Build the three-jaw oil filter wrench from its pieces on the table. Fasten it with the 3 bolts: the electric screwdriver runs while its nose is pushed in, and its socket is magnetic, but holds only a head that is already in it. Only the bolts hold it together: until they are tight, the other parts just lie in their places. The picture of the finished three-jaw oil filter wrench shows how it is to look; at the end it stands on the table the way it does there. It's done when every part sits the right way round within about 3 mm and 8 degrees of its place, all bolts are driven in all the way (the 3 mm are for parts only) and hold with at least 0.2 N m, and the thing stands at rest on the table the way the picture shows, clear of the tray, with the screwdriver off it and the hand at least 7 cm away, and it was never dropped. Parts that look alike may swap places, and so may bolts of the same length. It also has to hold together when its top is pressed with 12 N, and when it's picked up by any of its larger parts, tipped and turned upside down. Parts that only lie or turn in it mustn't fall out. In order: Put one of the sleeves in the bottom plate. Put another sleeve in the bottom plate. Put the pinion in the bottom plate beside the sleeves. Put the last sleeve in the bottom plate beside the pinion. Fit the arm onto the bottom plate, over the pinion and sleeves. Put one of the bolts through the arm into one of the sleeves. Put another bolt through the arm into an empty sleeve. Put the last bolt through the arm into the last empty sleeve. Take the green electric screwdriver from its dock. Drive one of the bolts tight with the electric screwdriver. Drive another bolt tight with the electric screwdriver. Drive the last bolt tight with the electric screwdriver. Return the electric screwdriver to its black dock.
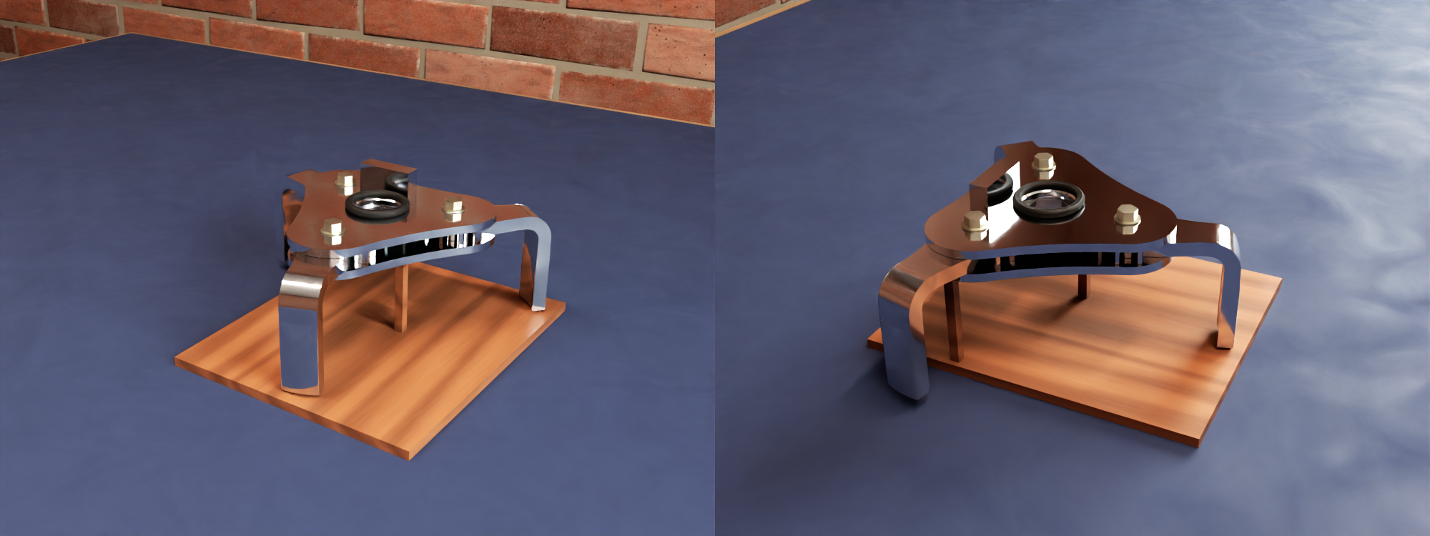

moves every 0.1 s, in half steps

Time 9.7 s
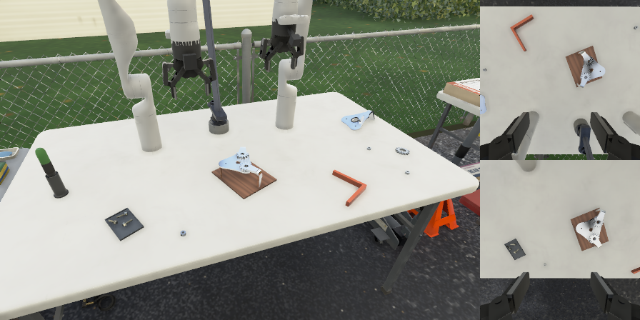C535 R465580445500600500595500532085e403497494 L534573486500600500405500469085e558494562

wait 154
R500502500
R499506496500502500500 L507504501500496500500
R497516488500506500500 L517510504500492500500
R495530478500512500500 L533520506500484500500
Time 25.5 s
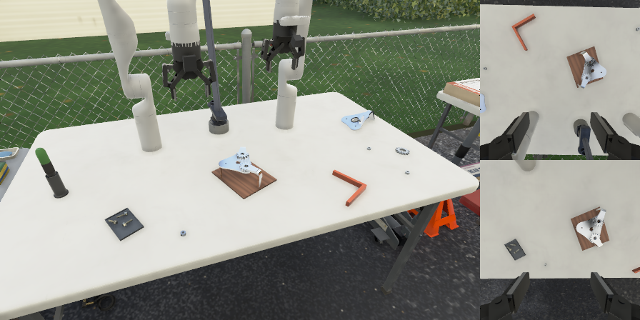C535 R465581444500600500595500530085e403497493 L536575487500600500406500466085e557494563

R494546470500518500460 L545530510500476500460
R492562460500524500460 L561542517500466500460
R491572450500530500460 L572552523500460500460
R490580444500534500460 L580558522500456500500
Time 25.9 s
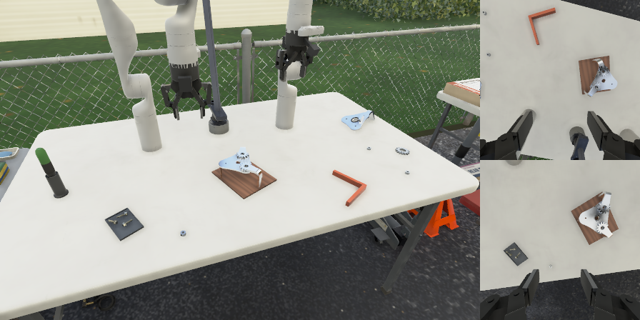C535 R464591437500600500599500516063e405499486 L546582489500600501414500449079e557494568

R491584441499534498480 L584560520498454501464
R489586442499534498500 L585562519498454501500
R489586442498536501500 L586564521499454498500
R491584441498536501500 L583564523499454498500
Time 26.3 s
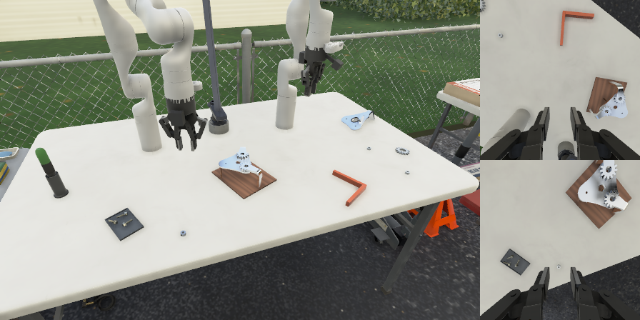C535 R461611422500600501599500487032e409504474 L566597495499600500439500421032e556494569

R493584440499534498500 L581562525500454500500
R492582437499534498500 L580562522500452500500
R492584438498534501500 L581562519499452498500
R491586441498534501500 L582560521499454498500
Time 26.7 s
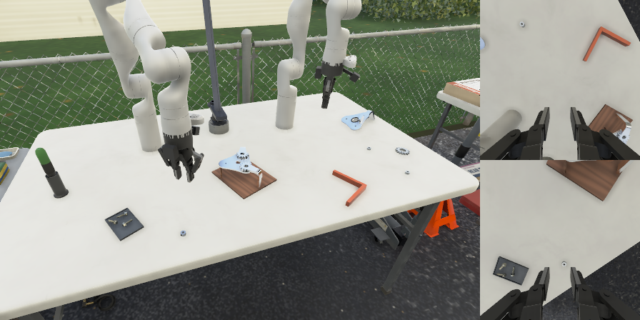C535 R460629409500600501593500462032e413512461 L583610499499600500470500405032e559494565

R490586444497534499500 L584558522499454498500
R490584444497534499500 L585556519499454498500
R492580449497530499500 L584558520499454498500
R494572459500524500500 L585562519500454500500
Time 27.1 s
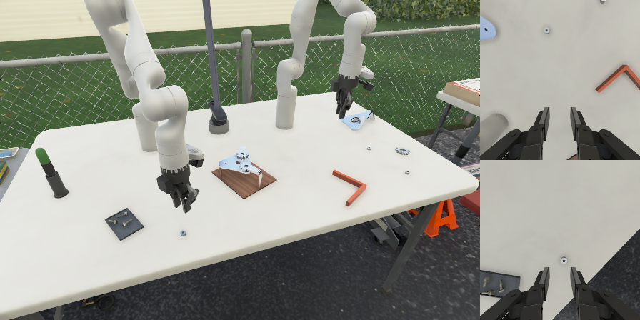C535 R457647397500600500581500441032e418522449 L601623504499600500504500400032e566495556

R493562473500518500500 L586564521500454500500
R497546482497510499500 L588562521499454498500
R496532491497506499500 L585560519499454498500
R499520496 L584558520499454498500
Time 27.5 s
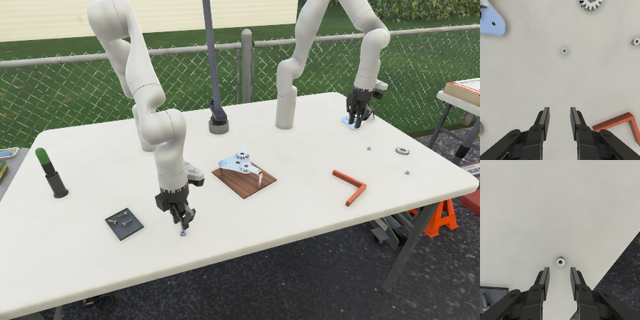C535 R456658392500600500575500434032e420529443 L619636509499600500537500407032e579499545

R500512500 L583558523499454498500
L580558522499456498500
L574560518499460498500
L561556512499468498500
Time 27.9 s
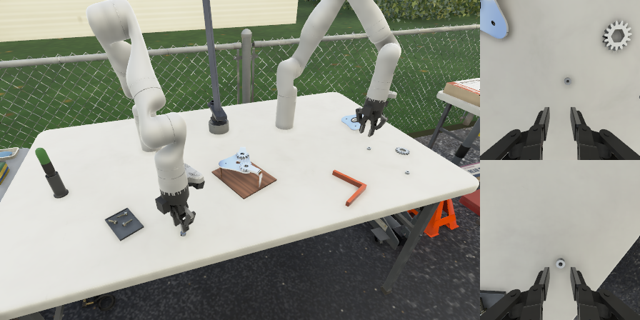C535 R456660392501600500575500433032e420529443 L635649513500600500565500424032e593507536

L546550512500476500500
L526540507499484498500
L514532503499492498500
L504522499
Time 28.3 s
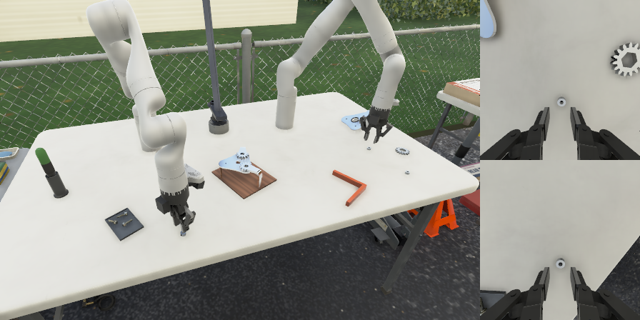C535 R456659392501600500575500434032e420529443 L642658515500600500574500433032e602513532

L502512499
hold
hold
hold
L499500498
